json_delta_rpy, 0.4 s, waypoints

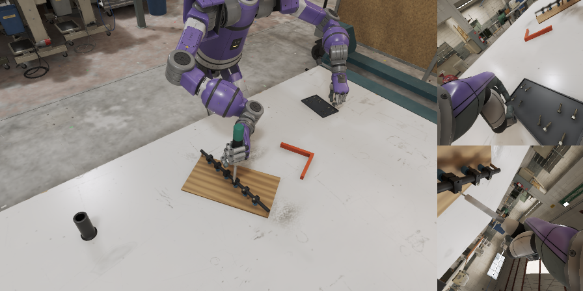R 625 -465 945, -1 -100 -2, 100 0 -2, 0, tips 35 64 103, 20 37 69, 5 36 68, -10 33 62. L 476 240 784, 2 -1 -100, -89 45 -2, 3, tips 17 -34 107, 18 -61 108, 6 -43 74, -10 -40 66. Base. Camera 1149 -799 1596, -61 39 -69, 53 85 1

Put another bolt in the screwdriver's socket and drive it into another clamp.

{"right": {"position": {"x": 2.6, "y": -2.1, "z": -0.6}, "rotation": {"roll": 0.1, "pitch": 0.3, "yaw": 0.1}, "thumb": {"thumb_x": -1.1, "thumb_y": 0.9, "thumb_z": -0.8}, "index": {"index_x": 2.0, "index_y": 8.8, "index_z": -11.2}, "middle": {"middle_x": 0.1, "middle_y": 6.9, "middle_z": -9.1}, "ring": {"ring_x": 0.0, "ring_y": 10.0, "ring_z": -8.0}}, "left": {"position": {"x": 0.1, "y": 0.1, "z": 0.0}, "thumb": {"thumb_x": 0.0, "thumb_y": 0.2, "thumb_z": 0.0}, "index": {"index_x": 0.0, "index_y": -0.1, "index_z": 0.0}, "middle": {"middle_x": 0.0, "middle_y": 0.0, "middle_z": -0.1}, "ring": {"ring_x": 0.0, "ring_y": 0.0, "ring_z": 0.1}}, "base": {"forward": 0.1, "left": 0.2, "turn_left": 0.0}}
